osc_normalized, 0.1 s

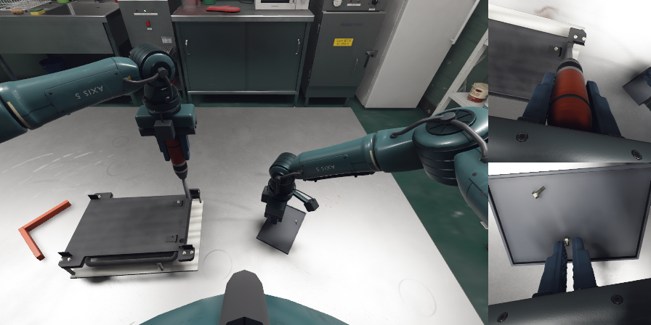R 495 -89 775, 1 3 -100, -94 35 0, 8. L 521 158 1003, 0 0 -100, 6 -100 0, 34. Base. Head 0 44. Camera 111 0 1372, 72 0 -69, 0 -100 0

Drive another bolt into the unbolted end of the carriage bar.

[0.004, 0.001, 0.000, -0.003, 0.004, -0.001, 0.90, 0.000, 0.001, 0.006, -0.001, -0.002, 0.015, 0.56, 0.000, 0.000, 0.000, 0.000, 0.000]
